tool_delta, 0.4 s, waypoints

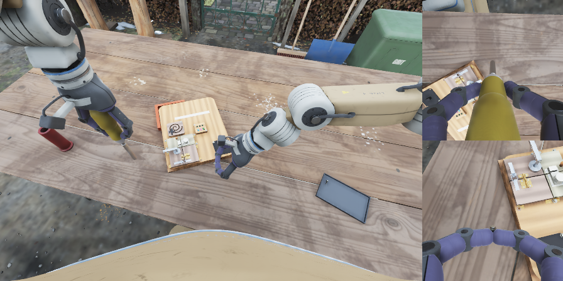R 14 507 237, -58 81 0, -1 0 100, 0, tips 0 -7 129, 0 7 129. L -220 333 236, -1 100 -2, -98 -1 19, 22, tips 0 20 146, 0 -19 146. Base. Head 0 57. Camera 593, 0 84 54, 100 0 0

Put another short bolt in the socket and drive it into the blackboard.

R532494519495521506500t500503498i500494496 L501490497500500500485t500470485i500543471
